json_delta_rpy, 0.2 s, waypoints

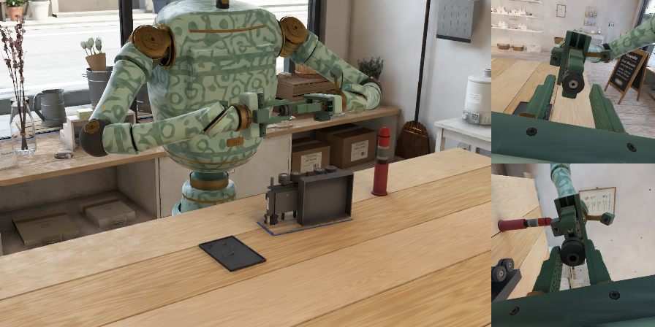R 401 -13 284, 1 100 0, -13 0 99, 29. L 400 19 284, -1 -100 0, -99 1 -13, 46. Base. Camera 1655 -979 680, -78 53 -32, 56 83 1

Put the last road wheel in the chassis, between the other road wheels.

{"right": {"position": {"x": 0.0, "y": 0.0, "z": 0.1}, "grip": 0.17}, "left": {"position": {"x": 0.8, "y": -16.3, "z": -0.4}, "rotation": {"roll": 0.1, "pitch": 0.0, "yaw": 0.1}}}
